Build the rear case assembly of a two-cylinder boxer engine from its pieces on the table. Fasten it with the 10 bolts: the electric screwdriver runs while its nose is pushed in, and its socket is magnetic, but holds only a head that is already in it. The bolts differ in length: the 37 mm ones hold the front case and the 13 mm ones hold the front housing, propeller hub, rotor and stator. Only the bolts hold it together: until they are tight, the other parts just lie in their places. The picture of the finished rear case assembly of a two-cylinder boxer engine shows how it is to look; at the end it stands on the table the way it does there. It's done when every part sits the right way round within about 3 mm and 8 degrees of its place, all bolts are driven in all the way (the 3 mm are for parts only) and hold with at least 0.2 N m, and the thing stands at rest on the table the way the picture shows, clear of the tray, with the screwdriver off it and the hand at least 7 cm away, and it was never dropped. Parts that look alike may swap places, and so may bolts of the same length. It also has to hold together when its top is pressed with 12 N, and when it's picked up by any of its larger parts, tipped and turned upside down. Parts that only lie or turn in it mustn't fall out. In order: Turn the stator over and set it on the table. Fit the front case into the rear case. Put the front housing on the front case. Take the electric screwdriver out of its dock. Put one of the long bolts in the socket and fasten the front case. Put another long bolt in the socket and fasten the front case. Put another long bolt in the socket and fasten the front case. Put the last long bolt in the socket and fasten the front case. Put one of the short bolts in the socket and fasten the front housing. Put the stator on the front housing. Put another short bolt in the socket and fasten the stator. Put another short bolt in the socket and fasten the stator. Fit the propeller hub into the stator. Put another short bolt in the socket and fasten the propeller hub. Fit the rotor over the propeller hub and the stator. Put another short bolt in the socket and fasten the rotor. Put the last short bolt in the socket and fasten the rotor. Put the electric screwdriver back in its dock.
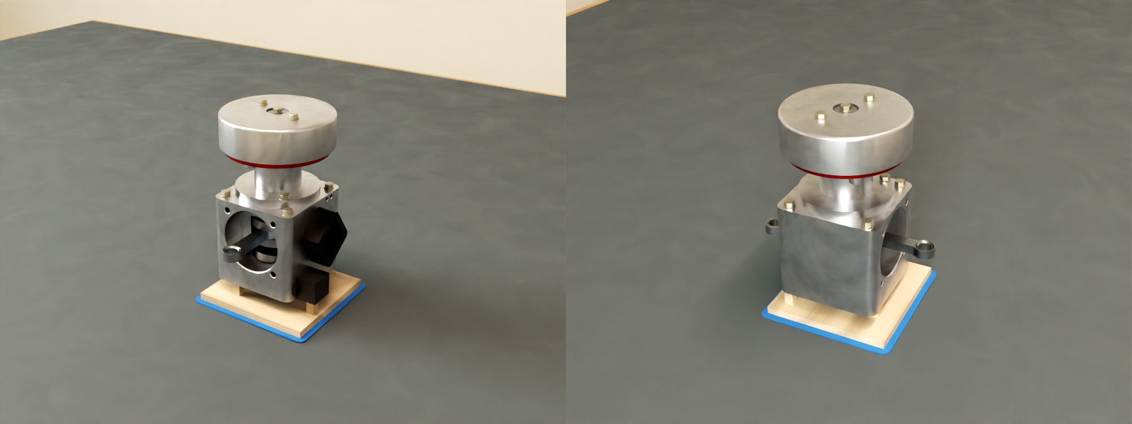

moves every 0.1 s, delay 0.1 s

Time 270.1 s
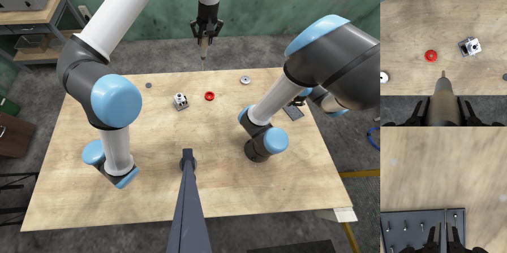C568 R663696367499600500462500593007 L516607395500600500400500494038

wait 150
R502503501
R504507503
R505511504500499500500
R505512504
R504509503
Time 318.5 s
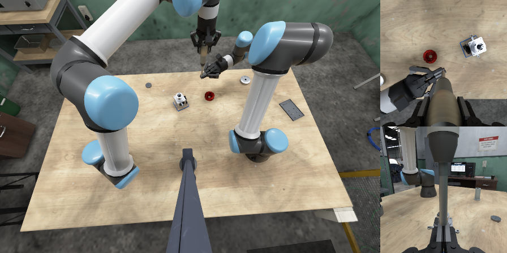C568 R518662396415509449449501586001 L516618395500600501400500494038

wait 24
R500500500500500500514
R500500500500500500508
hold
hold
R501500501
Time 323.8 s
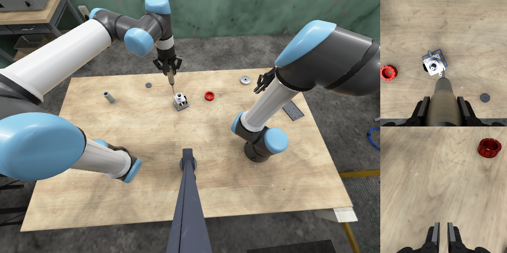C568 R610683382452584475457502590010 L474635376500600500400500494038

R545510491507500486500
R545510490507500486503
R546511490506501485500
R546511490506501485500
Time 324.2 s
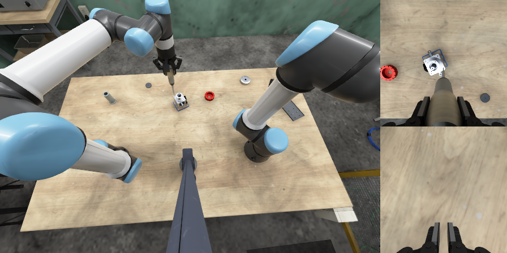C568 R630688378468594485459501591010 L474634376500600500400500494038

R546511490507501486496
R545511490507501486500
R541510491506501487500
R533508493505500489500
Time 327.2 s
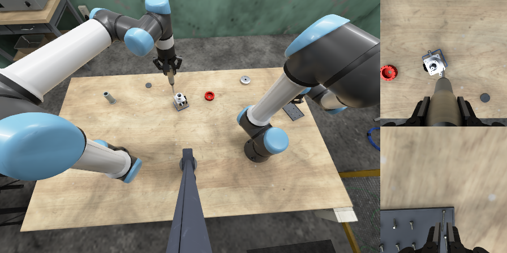C568 R662695371499600500461499592008 L474634376500600500400500494038

hold
L500501500
L500503500
L500504500
L500503500
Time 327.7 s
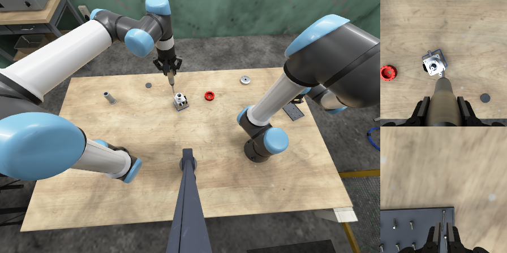C568 R662695371499600500461499592008 L474635376500600500400500494038

L500503500
L500503500
L500502500
L500501500
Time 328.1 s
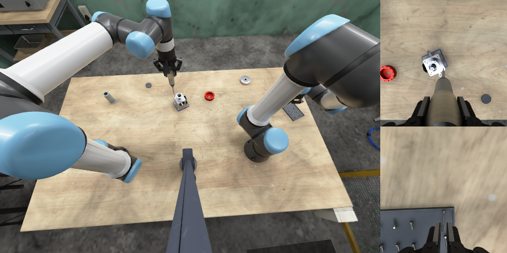C568 R662695371499600500461499592008 L474637376500600501400500494038

L500502500
L500503500
L500504500
L500504500
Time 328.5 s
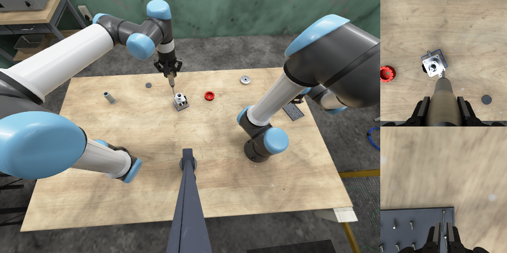C568 R662695371499600500461499592008 L474639376500600500400500494038

L500505500
L500505500
L500505500
L500504500
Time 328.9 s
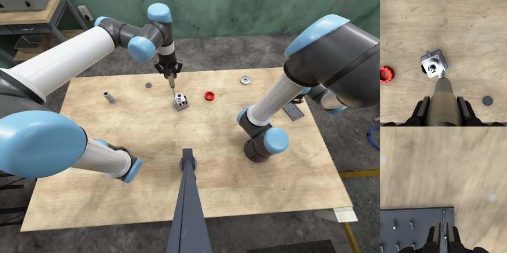C568 R662695371499600500461499592008 L474641376500600500400500494038

L500504500
L500504500
L500504500
L500504500
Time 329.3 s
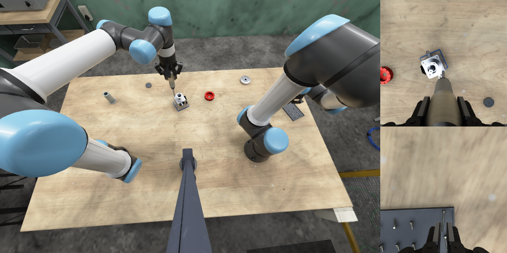C568 R662695371499600500461499592008 L474643376500600500400500494038

L500504500
L500504500
L500499500
hold
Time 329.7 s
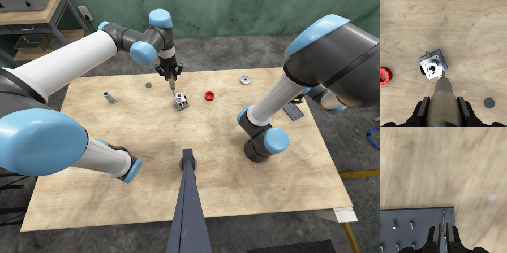C568 R662695371499600500461499592008 L474645376500600500400500494038

hold
hold
hold
hold
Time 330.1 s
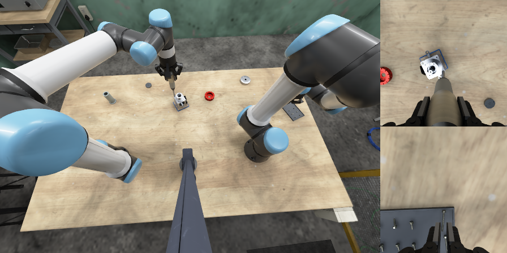C568 R662695371499600500461499592008 L474645376500600500400500494038

hold
hold
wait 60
R500503500500501500500 L500500500
R500507500500503500500 L500502500
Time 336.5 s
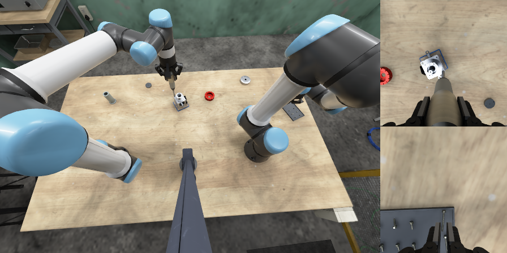C568 R662695371499600500461499592008 L474645376500600500400500494038

R501511500500504500500 L500503500
R501512499500505500500 L500505500
R500509499 L500506500
R500505500 L500506499
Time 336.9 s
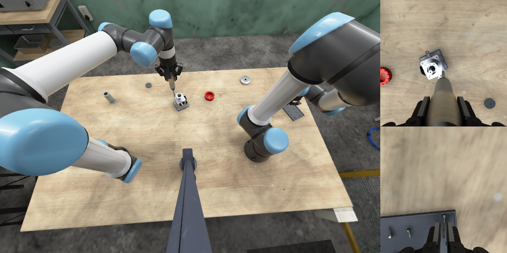C568 R662700371499600500467500595008 L474646376500600500400500494038

R500504500
R500503500
R500503500 L499505500
R500503500
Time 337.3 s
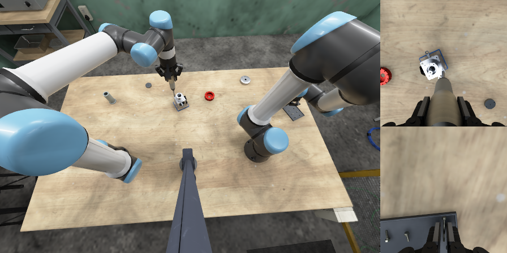C568 R662701371499600500467499595008 L474646376500600501400500494038

hold
R500502500
R500501499
R501501498
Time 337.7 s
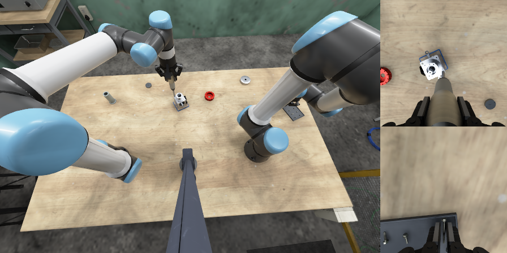C568 R662703371499600500467500595008 L474646376500600500400500494038

L500505500
hold
hold
hold
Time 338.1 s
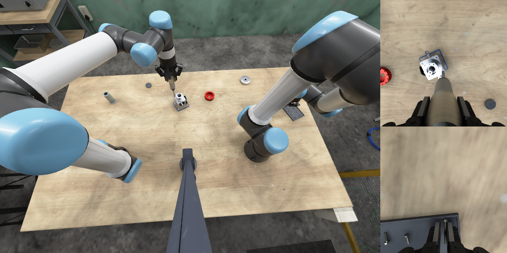C568 R662703371499600500467499595008 L474646377500600500400500494038

hold
hold
hold
hold
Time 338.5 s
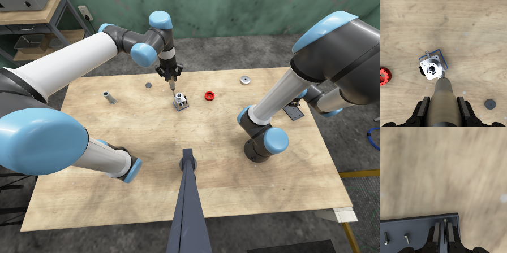C568 R662703371499600500467500595008 L474646376500600500400500494038

hold
hold
R500500500500501500492
hold
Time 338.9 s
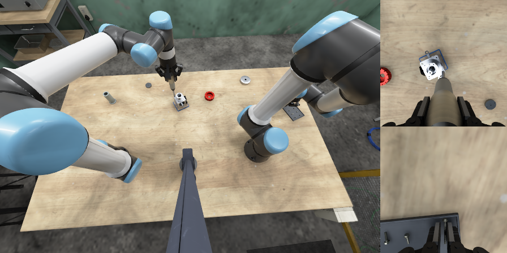C568 R662703371499600500468500595008 L474646376500600500400500494038

hold
hold
hold
hold
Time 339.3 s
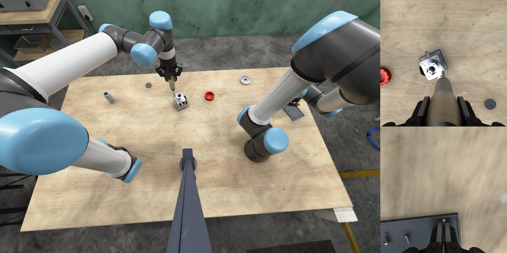C568 R662703371499600500468499595001 L474647376500600500400500494038

hold
hold
hold
hold
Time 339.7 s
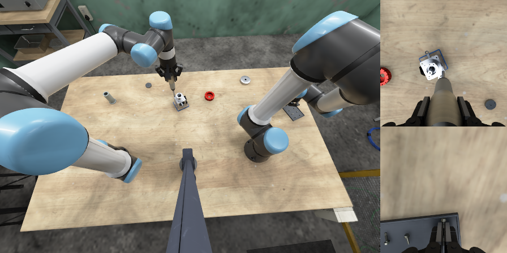C568 R662703371499600500468499595002 L474647376500600500400500494038

hold
hold
hold
hold
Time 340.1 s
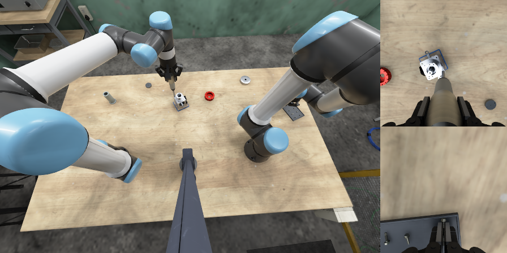C568 R662703371499600500468499595002 L474647376500600500400500494038

hold
hold
hold
hold
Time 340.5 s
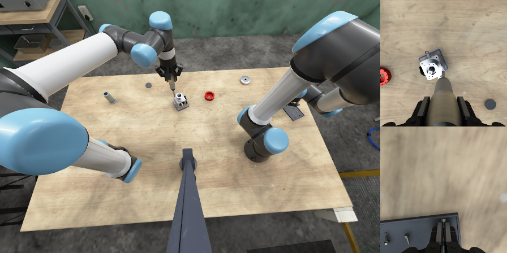C568 R662703371499600500468499595002 L474647376500600500400500494038

hold
hold
hold
hold
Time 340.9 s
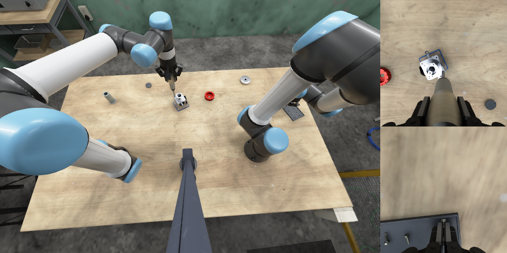C568 R662703371499600500468499595002 L474647376500600500400500494038

hold
hold
R500498500
R499495500
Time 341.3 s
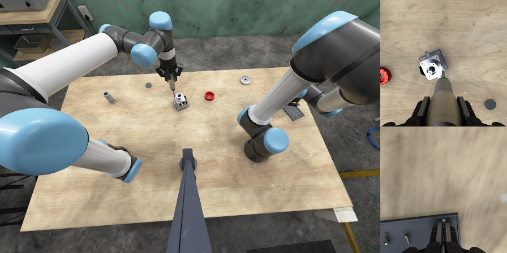C568 R662703371499600500468500595002 L474647376500600500400500494038

R494491501499499501500
R488487502498499503500
R477485504497499506500 L500503500
R465486506496499510500
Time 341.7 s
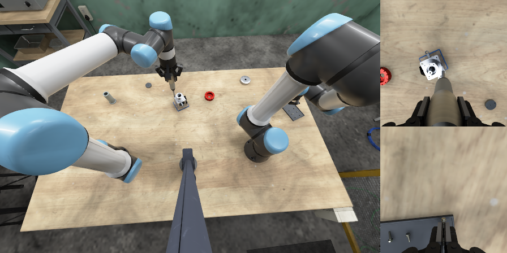C568 R658698371496600498467500595002 L474647376500600500400500494038

R459487507494499512500
R456489507494498513500
R454489508494498514500
R454489508494499514500
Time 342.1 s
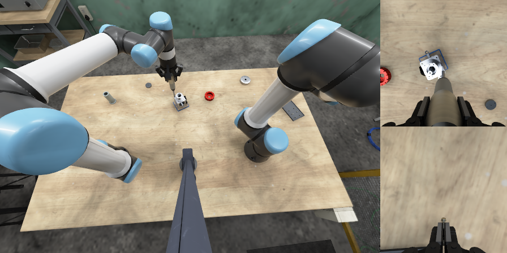C568 R640693374480598490465502594002 L474647376500600500400500494038

R455489508494499514500 L500503500
R455489508494499514500
R454489508494498514500
R454489508494498515500 L499503499
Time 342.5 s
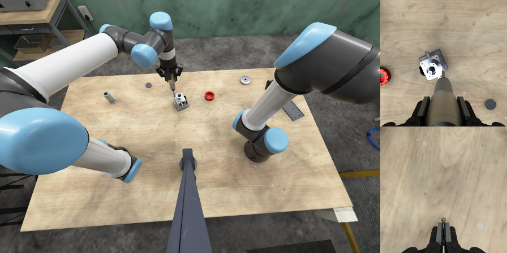C568 R620687378462591481462504593002 L474647376500600500400500494038

R454489508494499515500
R453488508494499514500
R454488508494499514500 L500504500
R455489508494499514500
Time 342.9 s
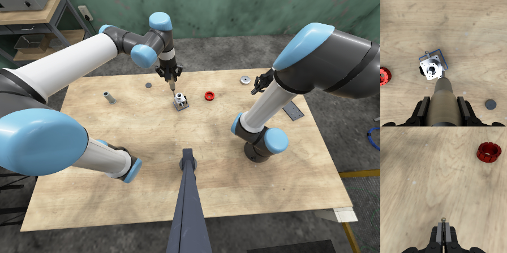C568 R599682381446580472459505591002 L474647376500600501400500494038

R455489509494499514500
R456488509494499514500
R455488509494499514500
R454488509494499514500
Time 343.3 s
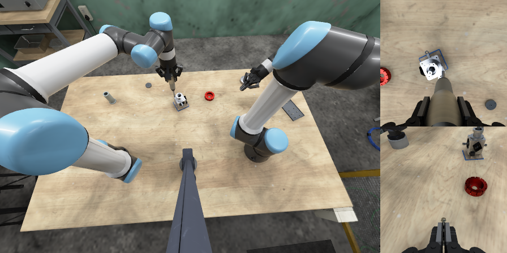C568 R580677385433565464456505590002 L474647376500600501400500494038

R454488508493499514500
R455488508494499514500
R455489509494499514500 L500504500
R455489509494499514500
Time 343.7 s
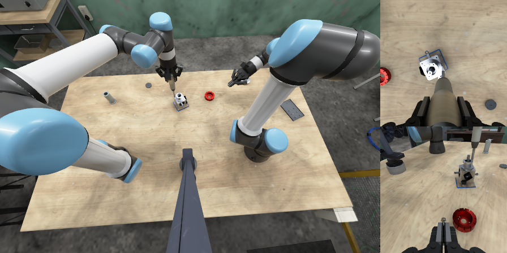C568 R560671388423548457453504588002 L474647376500600501400500494038

R456489508494499514500
R456488508493499514500 L499504499
R455488509493499514500
R454488508494499514500 L500504500
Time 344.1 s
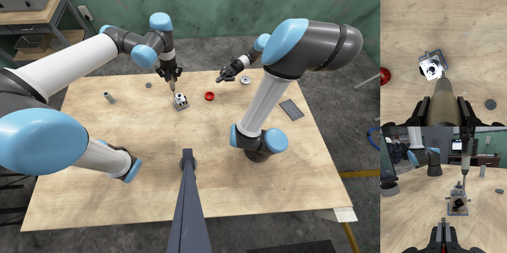C568 R540666392417528451450503586002 L474647376500600501400500494038

R456489508494500514500
R462491507494500513500
R471494506495500510500
R482497504497500506500
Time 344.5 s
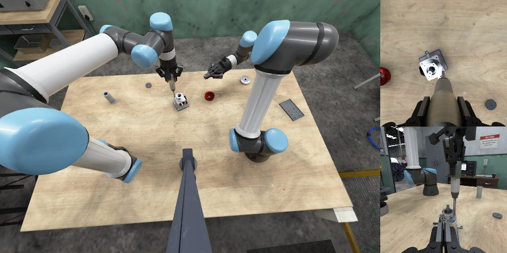C568 R522661395415509448448501585002 L474647376500600501400500494038

R490499503
R496500502499501502500
hold
hold
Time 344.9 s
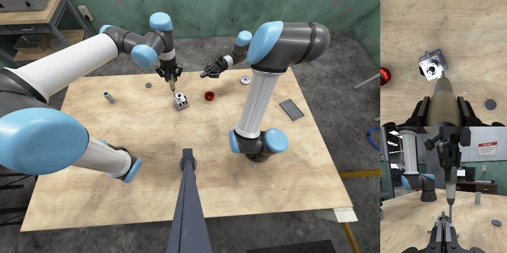C568 R518661396414504449449501586002 L474647376500600500400500494038

hold
hold
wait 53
L500503500
L500500500
